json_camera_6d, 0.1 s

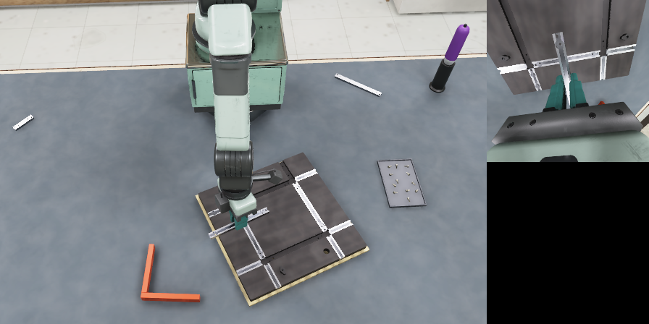R -11 135 1113, 3 64 77, 46 67 -58, 13. Camera 1071, 0 -58 -81
{"arm": {"position": [-0.011, 0.135, 1.113], "rotation": [0.888, -0.372, 0.270, 0.458, 0.675, -0.579], "gripper": 0.013}}

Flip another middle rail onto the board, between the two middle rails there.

{"arm": {"position": [0.039, 0.148, 1.108], "rotation": [0.892, -0.368, 0.262, 0.450, 0.670, -0.590], "gripper": 0.000}}
